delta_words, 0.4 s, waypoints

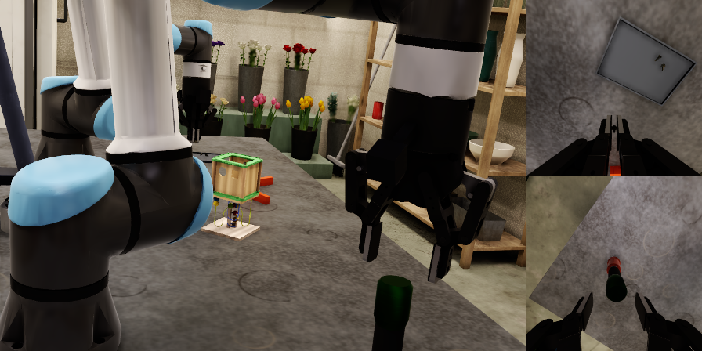R 154 208 551, 0 100 0, -83 0 55, 59. L -154 351 1667, 4 99 -13, 83 4 55, 6. Camera 439, 3 26 97, 100 -10 0

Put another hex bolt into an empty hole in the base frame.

R up 1 tipaway 0 L right 10 up 31 near 73 tipnear 11 ccw 28 tipleft 3 close 6
